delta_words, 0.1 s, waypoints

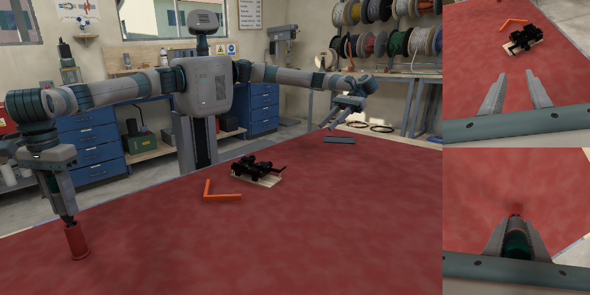R -412 336 541, 0 100 1, -96 0 27, 34. L 415 312 1019, -76 55 -34, -41 0 91, 40. Base. Camera 481, -2 35 94, 100 7 0

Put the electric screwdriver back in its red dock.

R right 1 down 18 away 1 tipaway 0 close 34 L right 1 tipaway 0 B500500500
